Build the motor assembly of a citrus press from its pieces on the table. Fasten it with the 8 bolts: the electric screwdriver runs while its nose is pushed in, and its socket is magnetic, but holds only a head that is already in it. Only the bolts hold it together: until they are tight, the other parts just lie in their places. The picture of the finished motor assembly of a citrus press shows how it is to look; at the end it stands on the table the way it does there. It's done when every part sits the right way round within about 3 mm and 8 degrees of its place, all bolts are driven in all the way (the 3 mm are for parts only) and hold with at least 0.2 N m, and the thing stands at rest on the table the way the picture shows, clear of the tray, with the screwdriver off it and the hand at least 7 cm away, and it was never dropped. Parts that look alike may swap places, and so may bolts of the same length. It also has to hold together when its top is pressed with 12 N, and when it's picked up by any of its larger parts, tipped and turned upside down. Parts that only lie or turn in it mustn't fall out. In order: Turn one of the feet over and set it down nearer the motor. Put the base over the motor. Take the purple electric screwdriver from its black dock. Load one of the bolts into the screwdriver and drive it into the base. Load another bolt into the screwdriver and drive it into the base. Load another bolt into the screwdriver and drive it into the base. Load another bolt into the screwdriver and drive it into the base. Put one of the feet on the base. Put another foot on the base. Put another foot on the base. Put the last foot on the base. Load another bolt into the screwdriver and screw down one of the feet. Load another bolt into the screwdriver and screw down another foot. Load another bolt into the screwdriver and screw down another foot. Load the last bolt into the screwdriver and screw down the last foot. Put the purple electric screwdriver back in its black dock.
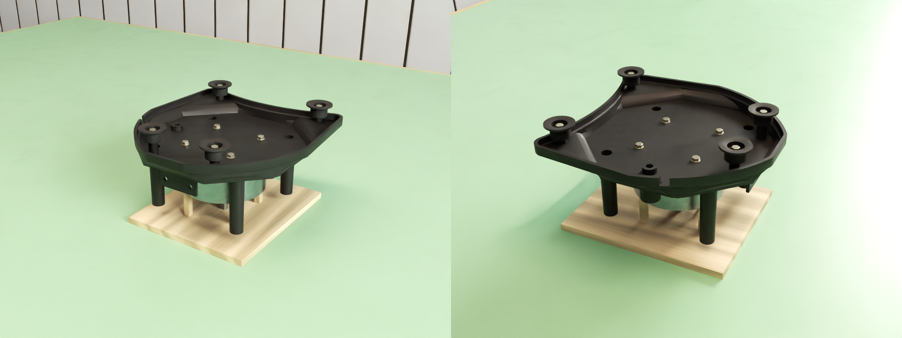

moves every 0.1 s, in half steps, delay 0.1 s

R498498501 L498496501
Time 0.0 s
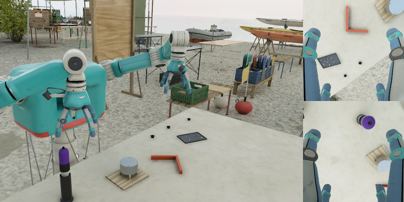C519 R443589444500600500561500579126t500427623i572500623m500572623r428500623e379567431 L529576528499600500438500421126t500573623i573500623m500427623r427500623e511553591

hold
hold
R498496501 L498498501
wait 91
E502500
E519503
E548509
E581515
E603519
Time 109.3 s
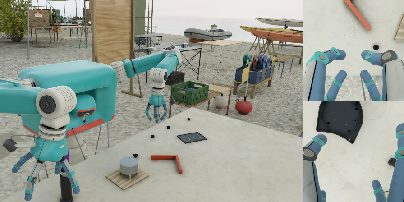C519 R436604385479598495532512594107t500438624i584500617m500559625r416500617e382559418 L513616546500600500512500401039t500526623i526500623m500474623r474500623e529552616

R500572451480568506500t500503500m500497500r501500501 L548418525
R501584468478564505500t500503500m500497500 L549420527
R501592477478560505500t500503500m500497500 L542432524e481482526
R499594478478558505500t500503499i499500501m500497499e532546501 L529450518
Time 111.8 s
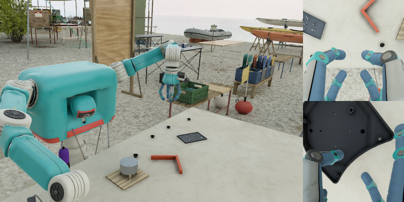C519 R436644370463593492590538521041t500472622i583500618m500527622r418500618e401581421 L526596553500600500512500401039t500526623i526500623m500474623r474500623e525547625

Rt500503500m500497500
Rt500503500m500497500
Rm500497500
Rt500502500m500497500
Rt500502500m500497500
Rt500502500
Rt500503500m500497500
hold
Rt500503500m500497500
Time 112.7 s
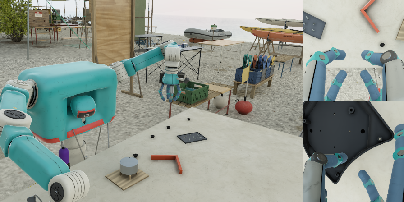C519 R436644370463593492590538521026t500480622i583500618m500519621r418500618e401581421 L526596553500600500512500401039t500526623i526500623m500474623r474500623e525547625

Rm500497499
Rt500506498i501500499m500493497r499500500
R496502502t500514494m500482491
R496508502t500519490i498500501m500475485r502500501
R492516502t500514493i496500502m500481489r505500503
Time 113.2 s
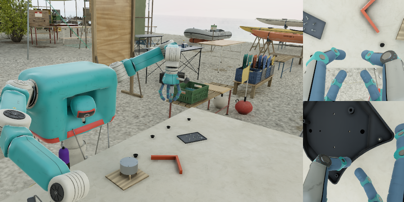C519 R436645370463593492590538521000t500493616i583500618m500503614r417500618e401582420 L526596553500600500512500401039t500526623i526500623m500474623r474500623e525547625

R489520502t500488507i511500492m500516509r489500492
R487520501t500487507i511500492r488500492
R490518501i511500492r489500492
R493512500i506500496r494500495
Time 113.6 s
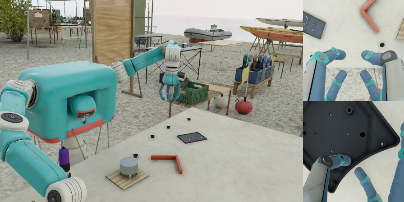C519 R434650371463593492590538521021t500482623i591500612m500516622r408500612e399584420 L526596553500600500512500401039t500526623i526500623m500474623r474500623e525547625

R494506501r496500497
Ri503500498
Rr498500499
Rt500501500
Rt500505500m500496500
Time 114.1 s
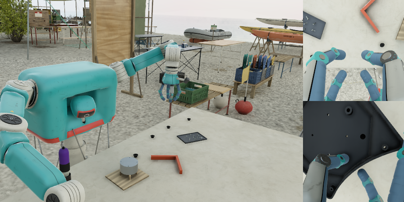C519 R433652371463593492590538521024t500481623i596500609m500519623r403500608e399585420 L526596553500600500512500401039t500526623i526500623m500474623r474500623e525547625

hold
Rt500505500m500495500
Rt500505500m500495500
Rt500505500m500495500
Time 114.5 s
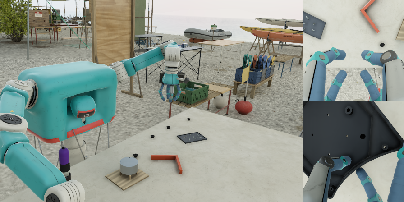C519 R433652371463593492590538521014t500487623i596500609m500514623r404500608e399584420 L526596553500600500512500401039t500526623i526500623m500474623r474500623e525547625

Rt500505500m500495500
Rt500505500m500495500
Rt500505500m500495500
Rt500505500
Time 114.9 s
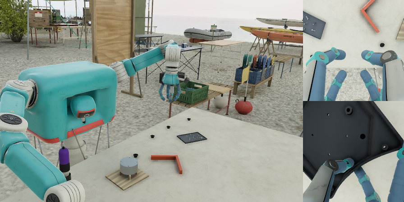C519 R434652371463593492590538521003t500493623i596500609m500510624r404500608e399584420 L526596553500600500512500401039t500526623i526500623m500474623r474500623e525547625

Rt500503498m500493496
Rt500515489i498500502m500475482r502500502
Rt500525477i495500504m500463464r505500504
Rt500529473i493500505m500462458r507500505
Ri495500504m500463459r505500504
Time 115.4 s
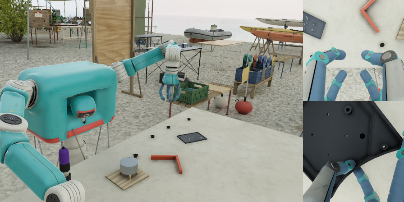C519 R434652371463593492590538521000t500496622i590500613m500507622r409500613e399584420 L526596553500600500512500401039t500526623i526500623m500474623r474500623e525547625

Ri495500504m500462459r505500504
Ri494500504r506500504
hold
Ri494500504r506500504
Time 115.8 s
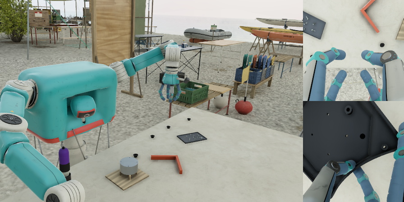C519 R434652371463593492590538521000t500496622i585500617m500507622r415500616e399584420 L526596553500600500512500401039t500526623i526500623m500474623r474500623e525547625

Ri494500503r506500503
hold
Ri494500503r506500503
hold
Ri494500503r506500503
hold
hold
Rr505500503
Ri495500503
hold
hold
hold
Rm500462460
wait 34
Rt500528473
hold
hold
hold
hold
hold
hold
hold
hold
hold
hold
hold
hold
hold
hold
hold
hold
hold
hold
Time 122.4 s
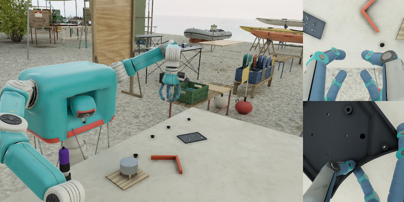C519 R434652371463593492590538521000t500496622i585500617m500507622r415500616e399584420 L526596553500600500512500401039t500526623i526500623m500474623r474500623e525547625

hold
hold
hold
Rm500462461
hold
hold
hold
hold
hold
hold
hold
hold
hold
hold
hold
hold
hold
hold
hold
hold
hold
hold
hold
hold
hold
hold
hold
hold
hold
hold
hold
hold
hold
hold
hold
hold
hold
hold
hold
hold
hold
hold
hold
hold
Rm500463461
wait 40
Rm500463462
hold
hold
hold
hold
hold
hold
hold
hold
hold
R499484502
R499468502
R501442506504486498500
R500420512510466495500
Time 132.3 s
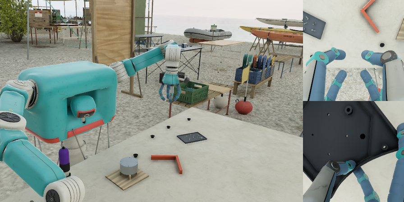C519 R434646371464593492590537525000t500496622i585500616m500507622r415500616e396581419 L526596552500600500512500401039t500526623i526500623m500474623r474500623e525547625

R500406514516452494500
R502406515521444492500
R505408515521440492500
R504406512521440492500
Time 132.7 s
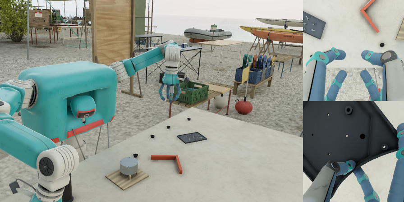C519 R435624374474596493570524567000t500496621i585500617m500507622r415500616e388570417 L526596552500600500512500401039t500526623i526500623m500474623r474500623e525547625

R503406514520440491500
R500406514520440491500
R502406515521440492500
R505406515521440492500
